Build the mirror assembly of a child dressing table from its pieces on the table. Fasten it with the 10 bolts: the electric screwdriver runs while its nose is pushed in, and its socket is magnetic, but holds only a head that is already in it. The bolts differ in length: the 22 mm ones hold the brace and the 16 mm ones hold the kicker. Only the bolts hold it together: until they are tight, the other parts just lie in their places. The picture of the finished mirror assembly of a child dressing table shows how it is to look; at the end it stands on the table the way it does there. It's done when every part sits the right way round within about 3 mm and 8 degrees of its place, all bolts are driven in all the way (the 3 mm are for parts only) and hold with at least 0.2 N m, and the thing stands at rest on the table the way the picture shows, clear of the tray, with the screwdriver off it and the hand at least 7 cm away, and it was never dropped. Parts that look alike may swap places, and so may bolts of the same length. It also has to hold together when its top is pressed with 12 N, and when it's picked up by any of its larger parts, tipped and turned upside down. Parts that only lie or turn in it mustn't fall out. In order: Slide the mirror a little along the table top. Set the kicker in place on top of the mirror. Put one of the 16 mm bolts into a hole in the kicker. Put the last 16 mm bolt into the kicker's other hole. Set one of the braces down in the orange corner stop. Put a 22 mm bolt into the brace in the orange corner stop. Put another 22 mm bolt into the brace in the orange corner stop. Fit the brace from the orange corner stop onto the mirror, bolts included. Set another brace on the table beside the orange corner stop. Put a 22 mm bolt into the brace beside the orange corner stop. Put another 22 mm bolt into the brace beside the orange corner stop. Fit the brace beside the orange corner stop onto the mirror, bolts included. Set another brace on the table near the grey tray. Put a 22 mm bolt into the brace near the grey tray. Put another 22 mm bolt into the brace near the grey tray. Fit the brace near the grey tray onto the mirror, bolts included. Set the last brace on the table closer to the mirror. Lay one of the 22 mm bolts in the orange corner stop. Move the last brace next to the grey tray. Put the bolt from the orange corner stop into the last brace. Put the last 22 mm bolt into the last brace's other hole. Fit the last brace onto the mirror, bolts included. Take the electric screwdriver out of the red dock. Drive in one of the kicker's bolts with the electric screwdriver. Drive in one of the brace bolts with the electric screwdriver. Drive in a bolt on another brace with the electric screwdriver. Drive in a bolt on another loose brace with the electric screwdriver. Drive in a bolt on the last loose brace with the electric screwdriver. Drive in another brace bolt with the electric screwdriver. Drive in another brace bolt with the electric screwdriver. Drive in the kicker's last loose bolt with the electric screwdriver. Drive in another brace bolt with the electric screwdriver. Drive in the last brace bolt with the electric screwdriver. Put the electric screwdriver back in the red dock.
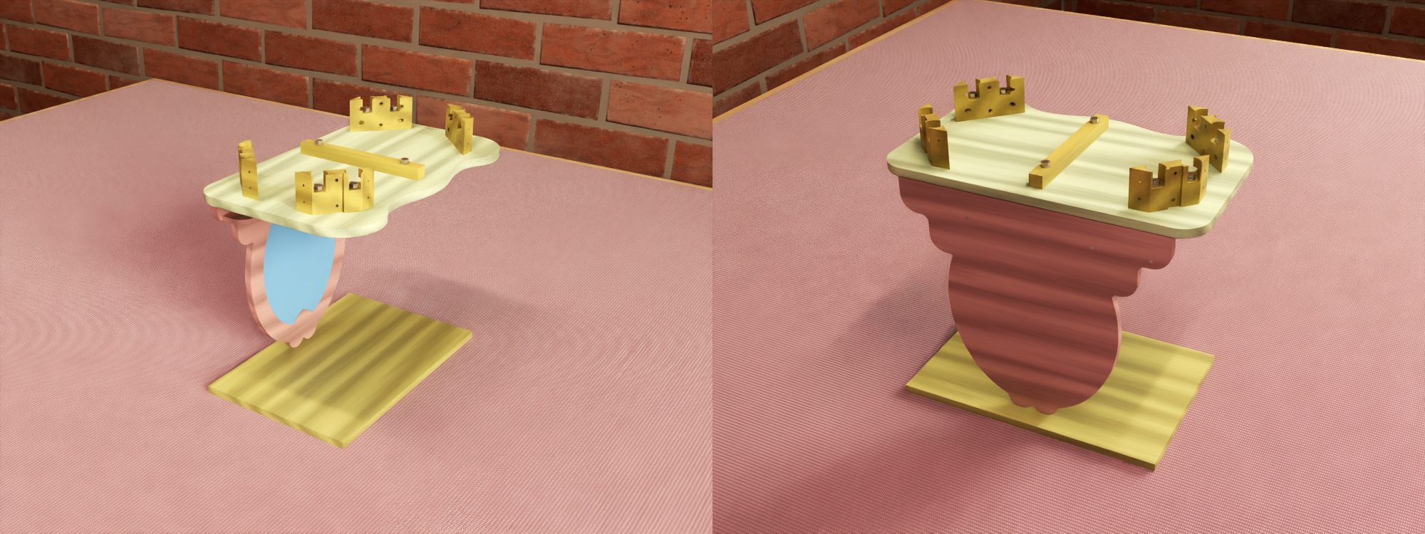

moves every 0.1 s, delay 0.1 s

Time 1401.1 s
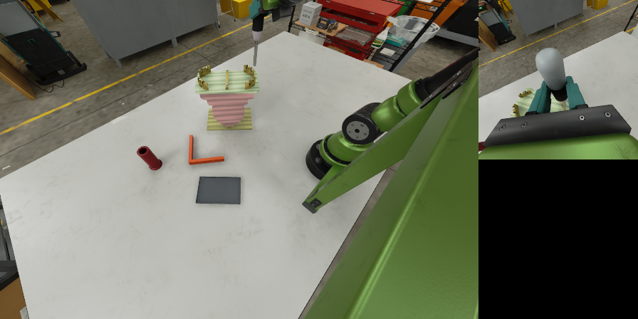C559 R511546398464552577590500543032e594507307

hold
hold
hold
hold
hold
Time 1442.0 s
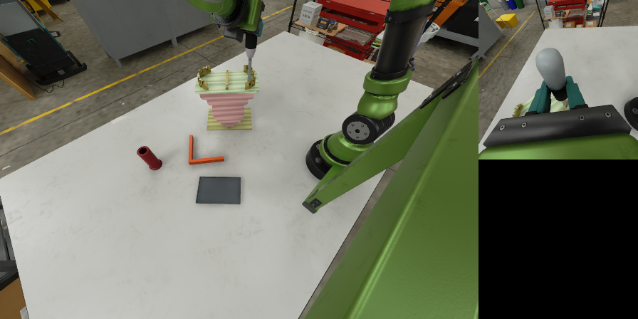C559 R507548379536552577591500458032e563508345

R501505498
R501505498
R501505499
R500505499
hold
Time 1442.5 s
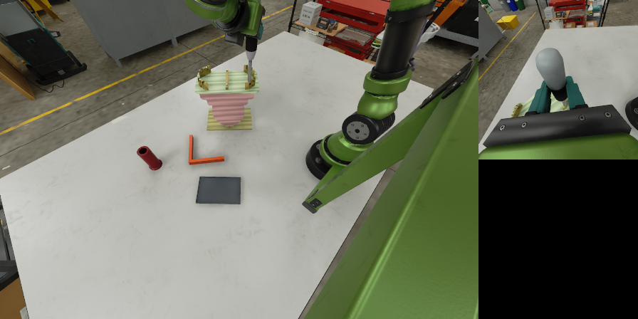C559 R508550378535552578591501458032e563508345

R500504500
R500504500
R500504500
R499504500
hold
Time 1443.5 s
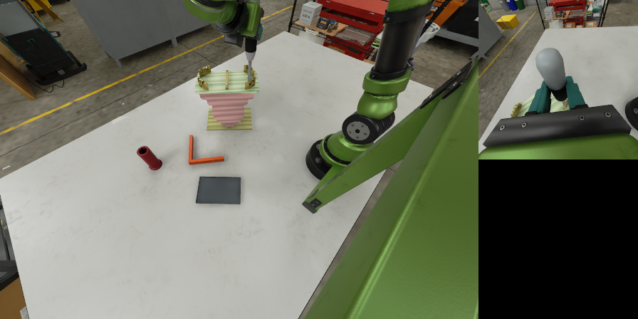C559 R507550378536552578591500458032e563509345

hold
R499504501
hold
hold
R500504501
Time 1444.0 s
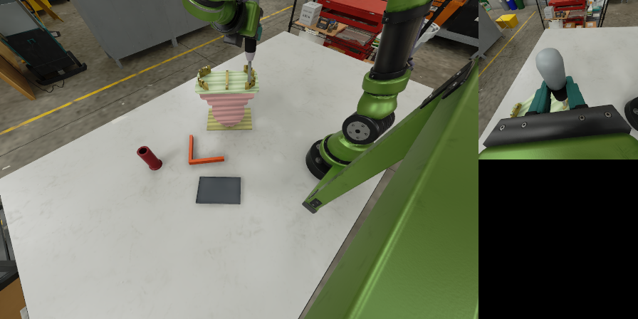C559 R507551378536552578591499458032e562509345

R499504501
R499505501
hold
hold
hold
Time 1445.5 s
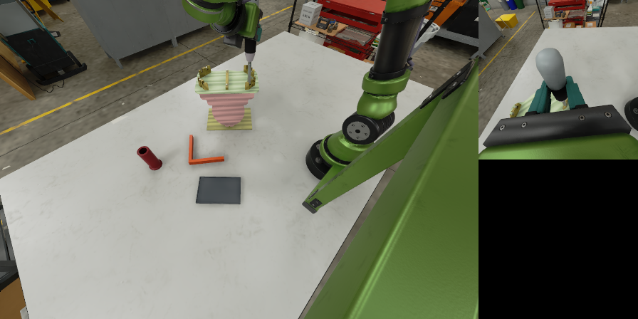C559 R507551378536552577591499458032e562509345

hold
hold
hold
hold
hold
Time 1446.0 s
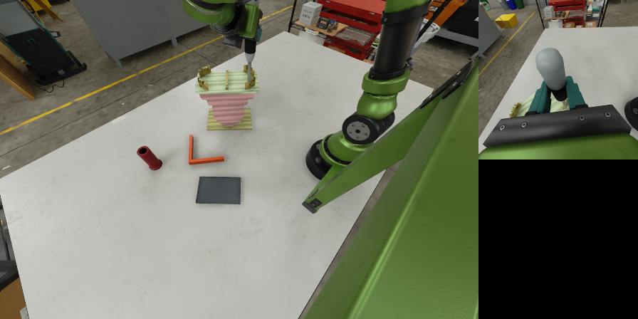C559 R507551378536552577591499458032e562509346

hold
hold
hold
hold
R499504501
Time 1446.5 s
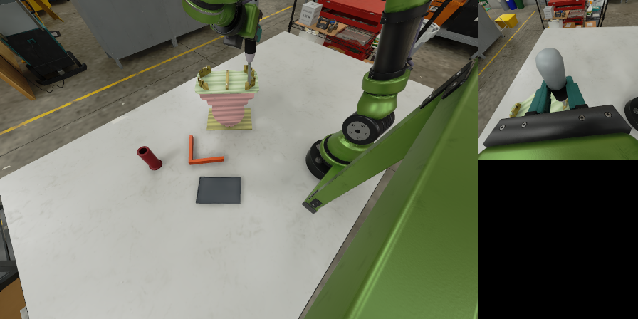C559 R507551378537552577591499458032e562509346

hold
hold
hold
hold
hold
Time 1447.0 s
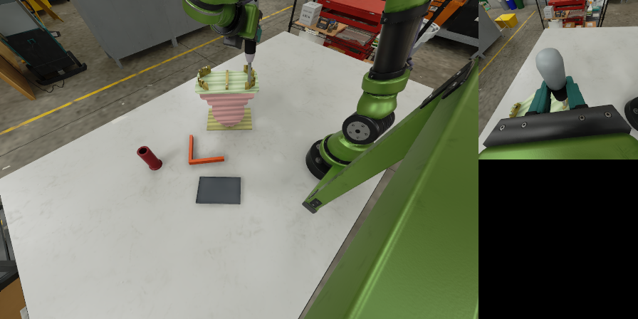C559 R507552379536552578591498459032e562509346

hold
hold
hold
hold
hold
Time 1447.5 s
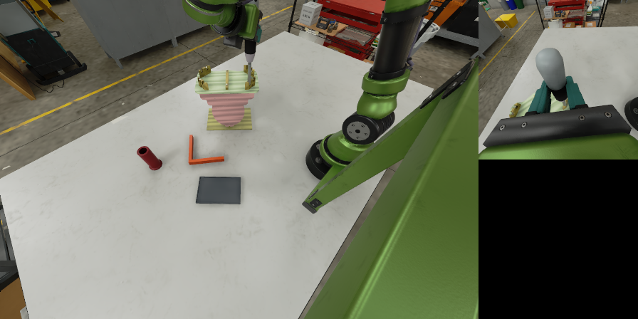C559 R507552379537552577591499458032e562509346

hold
hold
hold
hold
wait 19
R497502503498500500500
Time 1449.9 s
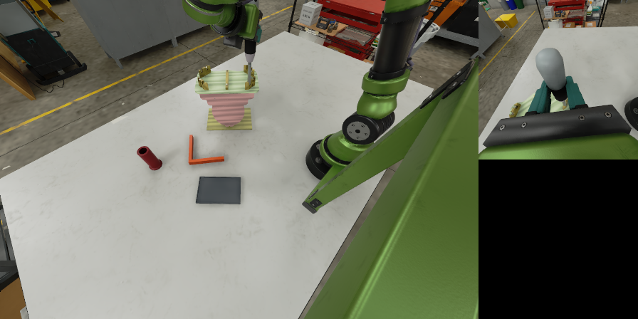C559 R507552379537552577591499458032e562509346

R493500507494500496500
R490500510492500493500
R489502511491500492500
R490503510492500492500
R491503508493500493500
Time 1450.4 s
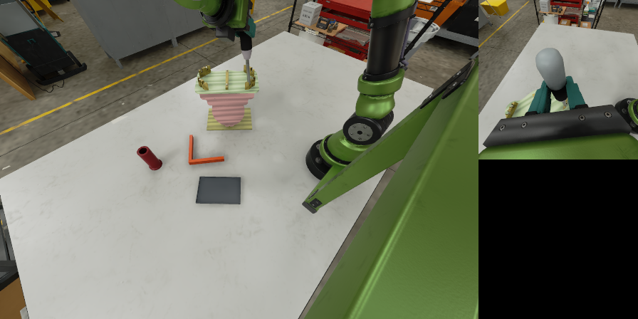C559 R503551383543556571590484459032e556511347

R493503506494500495500
R497502504496499497500e495502498
R500501501498499499500
R501500499500500500500
R502500498501500501500e503497495
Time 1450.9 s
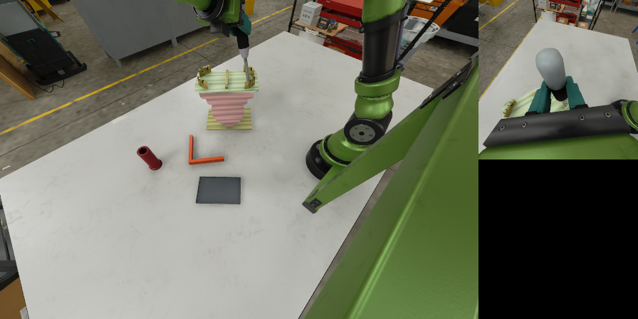C559 R501551385546557568589477460032e552513347

R503499497502500502500
R504499497502500503500
R505498498503500503500
R505497498
R504498498502500502500
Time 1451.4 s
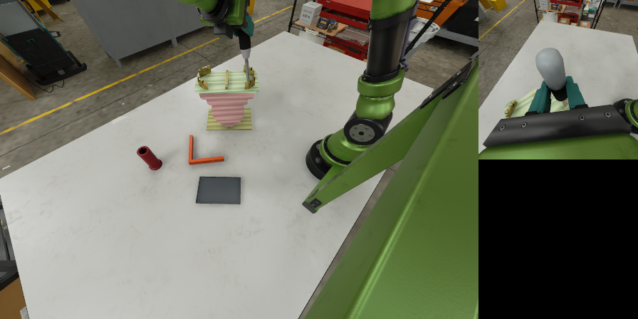C559 R503551383543557570590483459032e555511345

R504498498502500502500
R504498498502500501500
R504498497503500501500
R503497497503500502500
R503497497502500502500
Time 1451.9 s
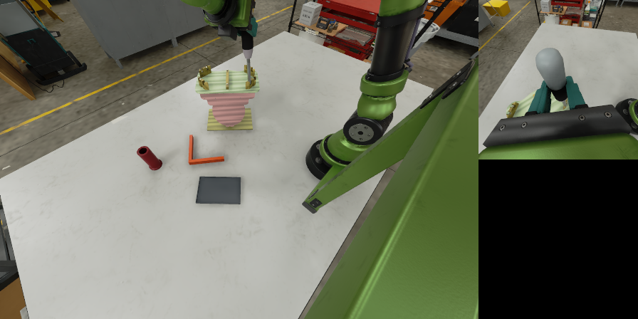C559 R505550382540555573590488459032e558510344

R503497495502500502500
R503497496503501502500
hold
hold
hold
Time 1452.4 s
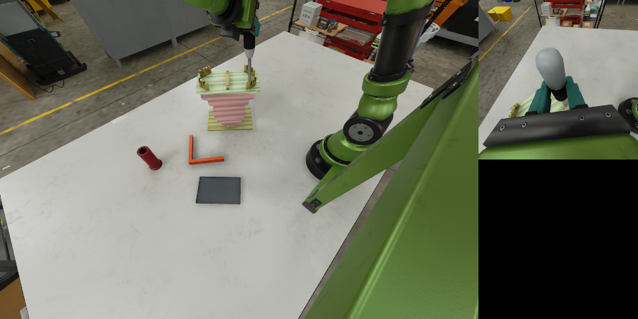C559 R506549381539554574590492458032e560509342

hold
hold
hold
hold
hold
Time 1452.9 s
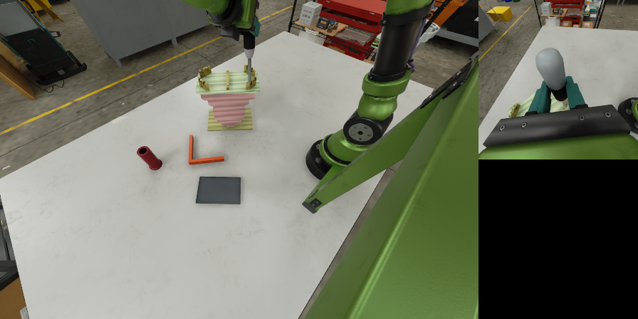C559 R506549381539554574590492458032e560509342

hold
hold
hold
hold
hold
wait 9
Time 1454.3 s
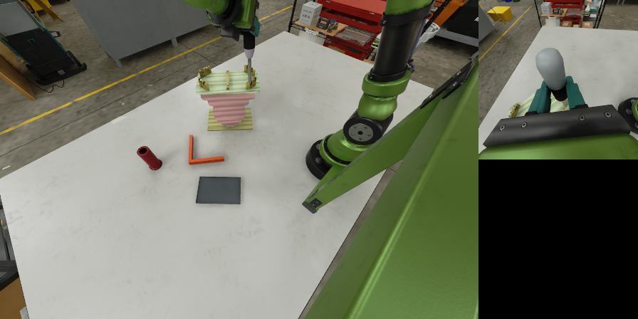C559 R506549381539554574590492458032e560509342

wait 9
R500498499
R500494499
R499489501500499501500
R495485507500497501500
R488483514501496501500
R480484522502494502500
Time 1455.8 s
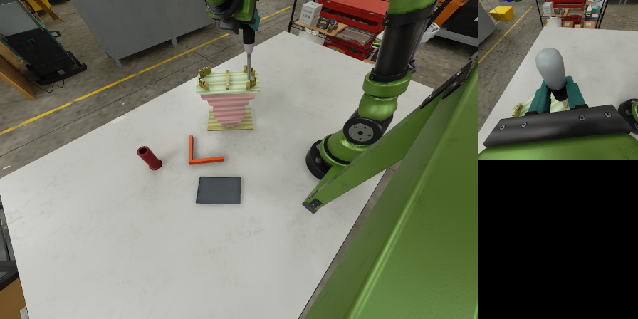C559 R505546382537555575591493460032e561508341

R474488528503493503500
R474494530503493503500e488509517
R475500527502493502500
R480505521502494502500
R485509514502495502500
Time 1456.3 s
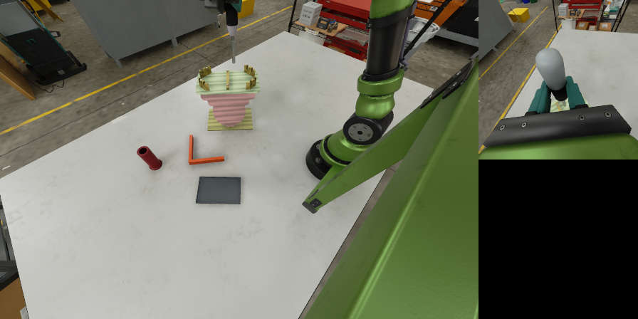C559 R493541395526553580595498470032e555512348

R491509508
R497507503
R500504500
hold
hold
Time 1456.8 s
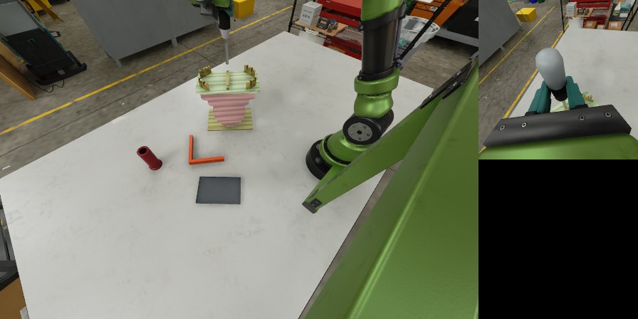C559 R488545399522553582597500474032e554514351

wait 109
R499500500
R499503500
R500506500
R500508499
R500508499
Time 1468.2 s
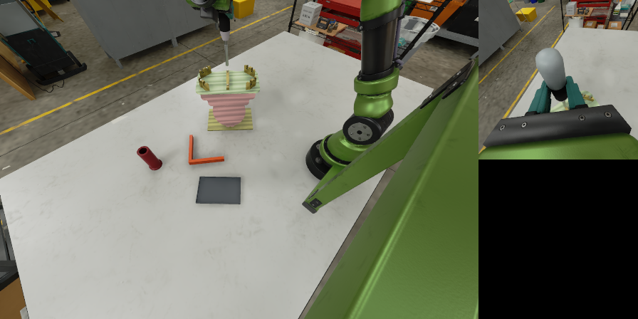C559 R488547399522553582597500474032e553514351

R500507499
R500504500
R500502500
hold
hold
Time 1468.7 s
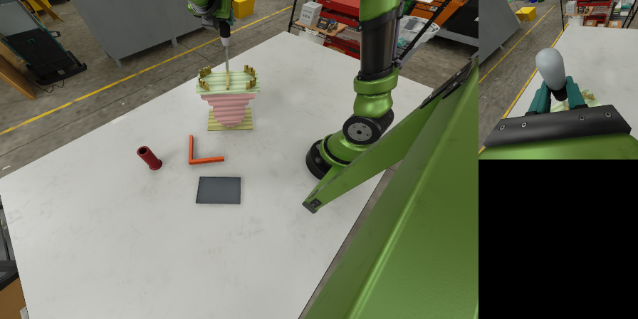C559 R488550399522553582597500474032e553514352

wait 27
R500502499
R500504499
R501505499
R501506498
R501507498
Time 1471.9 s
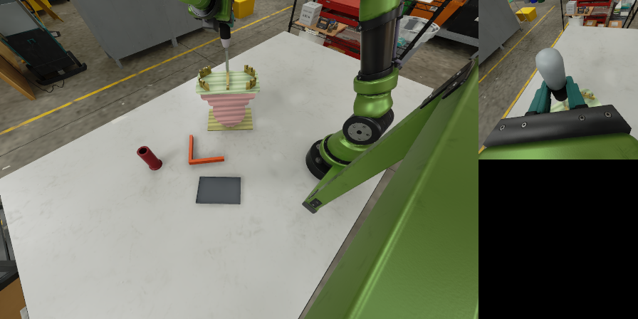C559 R488551399522552583597500474032e553514352

R501507498
R501507499
hold
R500506499
hold
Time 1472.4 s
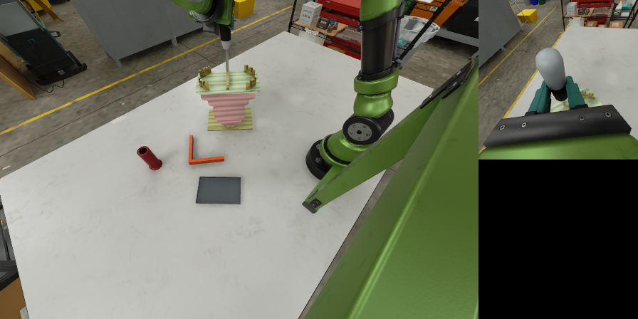C559 R488552398521551583597501475032e554514352

hold
hold
hold
hold
R500506499
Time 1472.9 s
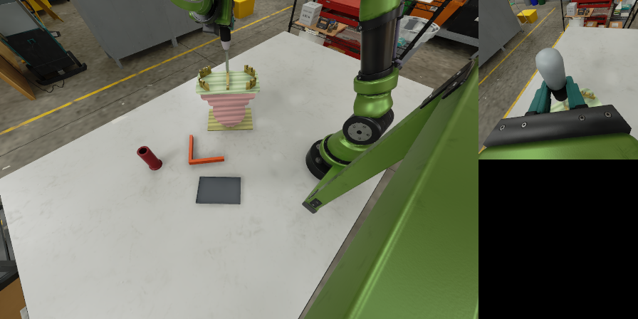C559 R488552398521551583597501475032e553514352

hold
hold
hold
hold
hold
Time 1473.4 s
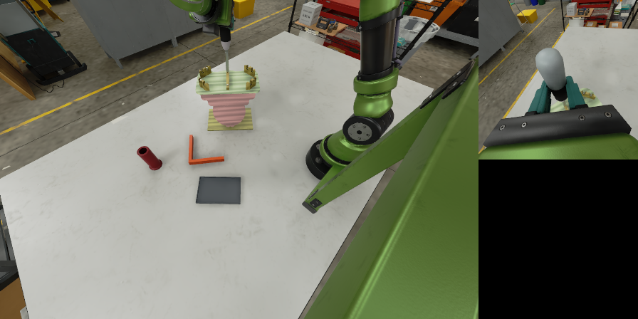C559 R488552398521551583597501475032e553514352

R500506499
hold
hold
hold
hold
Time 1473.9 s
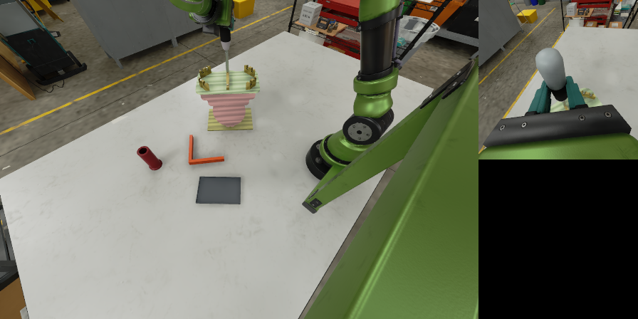C559 R488552398522551583597501475032e553514352

hold
R501506499
hold
R500506499
hold
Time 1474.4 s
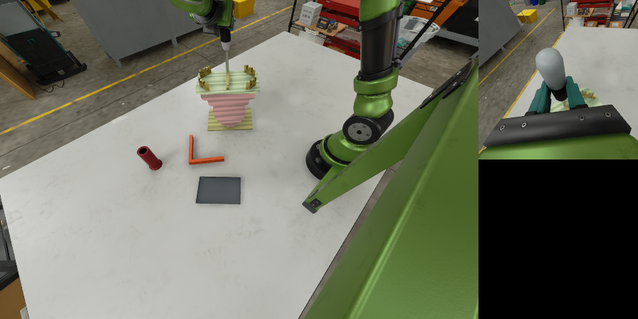C559 R488553398521551583597501475032e553514352

hold
hold
hold
R500506499
hold
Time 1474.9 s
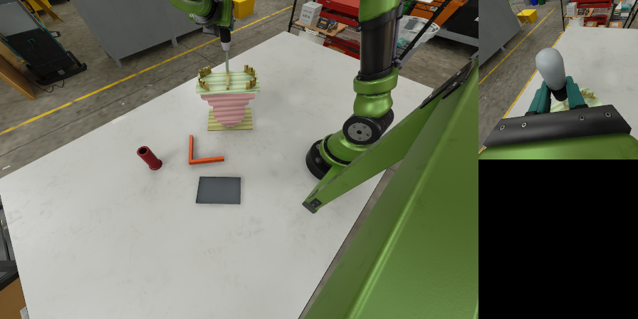C559 R488553398522551583597501475032e553514352

hold
hold
R500506499
hold
R501506499e500502506
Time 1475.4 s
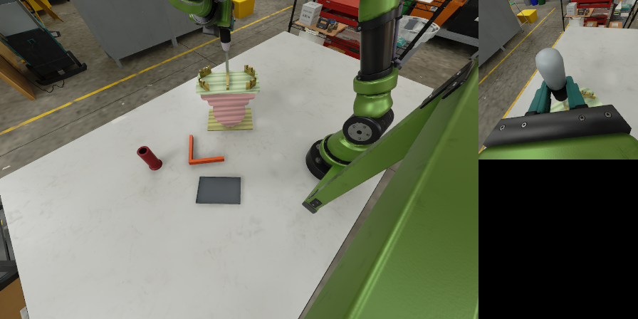C559 R488553398522551583597501475032e553514352

hold
hold
R500507499
hold
hold
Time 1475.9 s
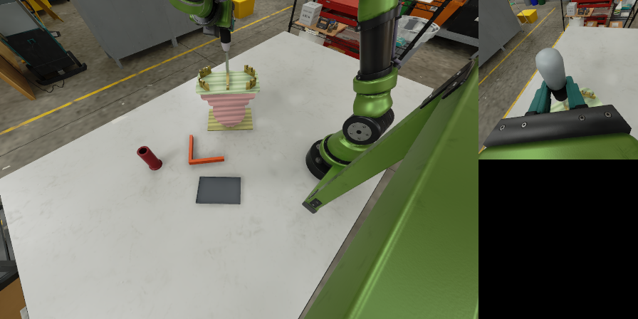C559 R488553398521551583597501475032e553515353

hold
hold
hold
hold
hold
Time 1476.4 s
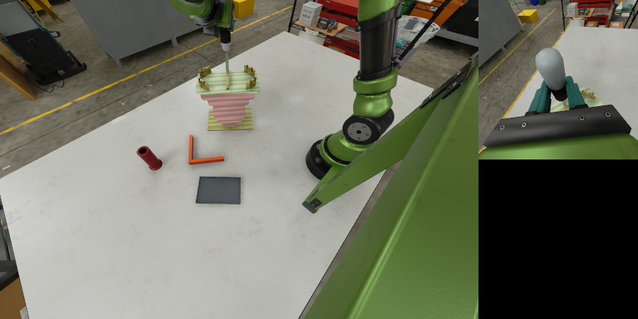C559 R488553398521551584597501475032e553515353

hold
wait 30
R501506500
R507503501497500505500
R514500503497500510500
R518500503498500513500
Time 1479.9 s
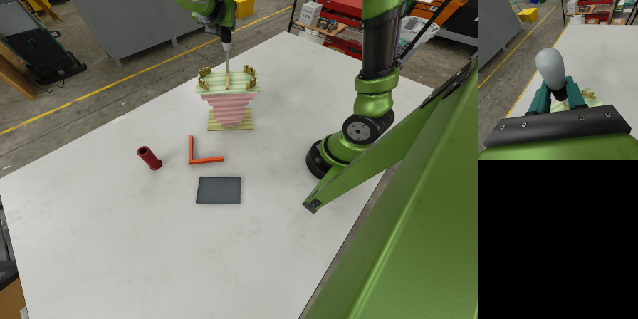C559 R490553399518553583597506475032e555514353

R519501502499501514500
R518503500500501514500
R517504500500501513500
R516504500500501512500e526491483
R515505500499501511500
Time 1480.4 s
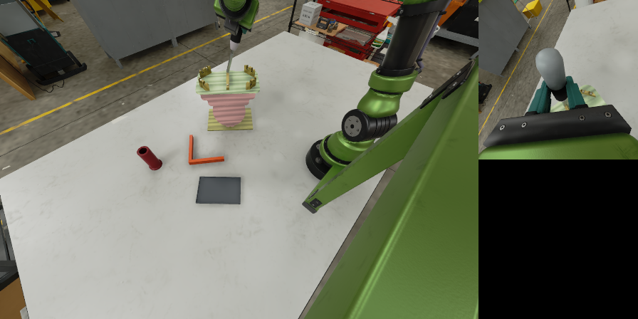C559 R499554399504557582592530475032e572508348

R511504500499501508500
R507503500500500505500e511498493
R504501500500500502500
R502498500e504501506
R501494500
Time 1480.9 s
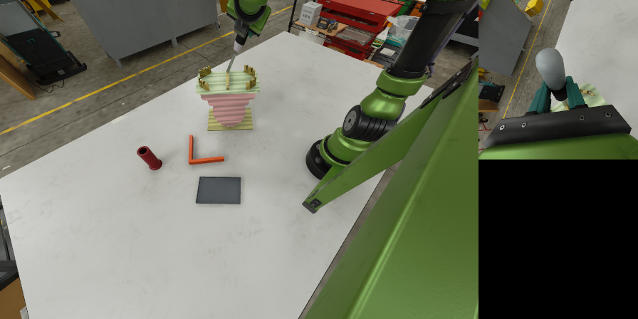C559 R503555399497558582588541474032e580505342

R500491501500500498500
R500493501
hold
hold
hold
hold
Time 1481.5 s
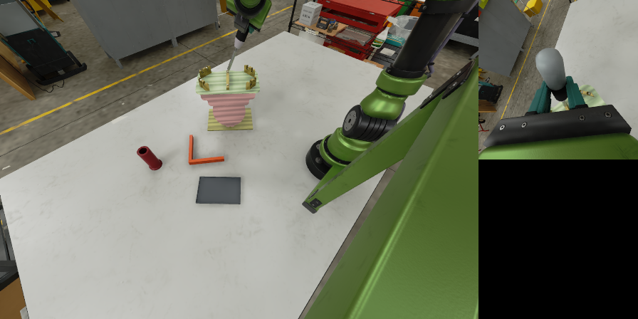C559 R504553400499558581588539474032e580505343

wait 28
R499497500
R496493500500500499500
R491489500500500497500e490502505
R486487500501500495500
R482487500501500493500
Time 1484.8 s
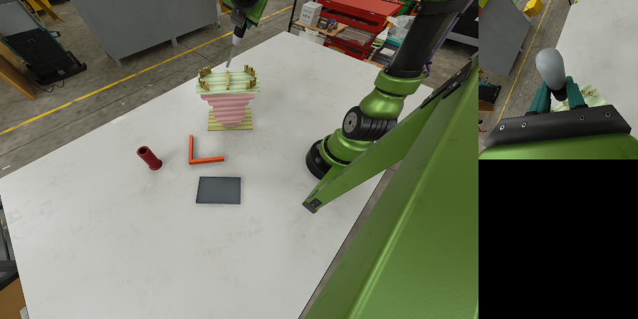C559 R501550400500558581590536474032e578506343

R476487500501499491500
R470487501501499490500
R466488500501500488500
R461489499500500487500
R460491498501499488500
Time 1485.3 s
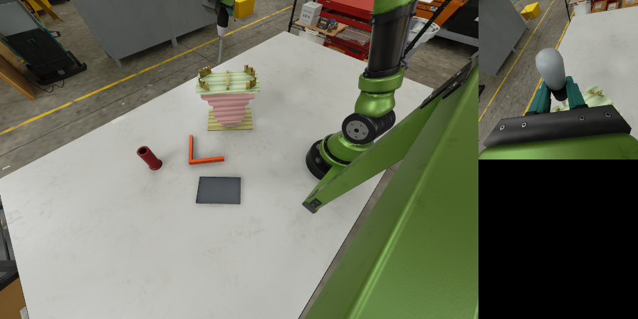C559 R486543400512557582595518474032e560512353

R463493500501499489500
R470496501501499491500
R477501501501499493500
R485504500501499495500
R493506500
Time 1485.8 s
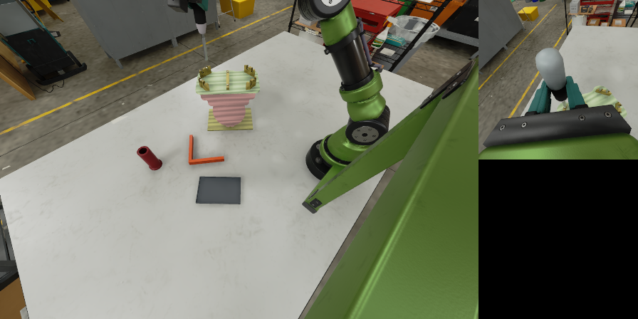C559 R470542400521553582597501474032e535525349

R498505500
hold
hold
hold
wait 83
R500501500
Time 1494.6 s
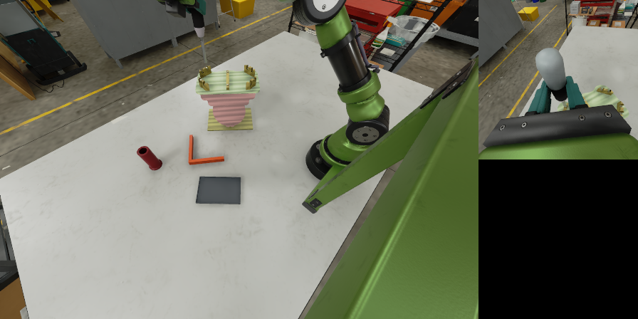C559 R469544400522553582597500475032e533526349

R500504500
R500506500
R500506500
R500505499
R500504499
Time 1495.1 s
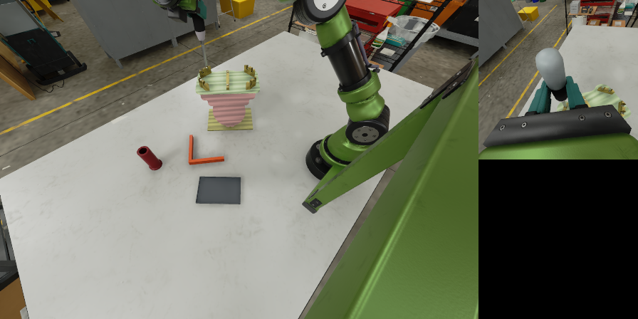C559 R469547400522553582597500475032e534526350

R500502500
R500501500
R500501499
R500501499
hold
